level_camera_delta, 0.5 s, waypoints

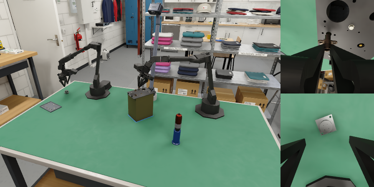R -644 656 1467, -1 100 1, 4 -1 100, 62. L -6 526 1155, -46 87 -18, 56 12 -82, 7. Camera 1507, 0 45 89, 100 0 0

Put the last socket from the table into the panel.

R500500500500500500500 L500504500500500500495
